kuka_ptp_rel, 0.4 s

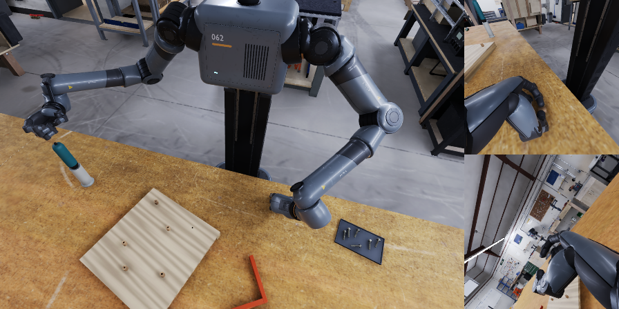R joints -16 35 44 90 133 -74 13, 425 -494 1070, 29 94 16, 95 -30 5, 13, tips 18 26 108, 26 67 109, 6 43 74, -13 40 66. L joints 13 57 -43 104 90 -80 -55, 321 232 762, -44 17 -88, 12 98 13, 0, tips 18 -35 107, 25 -58 108, 6 -44 65, -13 -42 57. Torso joints 708. Base. Camera 780 136 1542, -63 -15 -76, -25 97 2

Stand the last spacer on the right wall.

R: PTP_REL {A1 -0.01, A2 0.00, A3 0.05, A4 -0.05, A5 0.04, A6 -0.07, A7 -0.02}
L: PTP_REL {A1 0.22, A2 0.92, A3 0.87, A4 1.86, A5 0.58, A6 -0.53, A7 0.93}
L: GRIP(0.1)
L: SET_middle({middle_x 0.0, middle_y -1.0, middle_z -0.9})
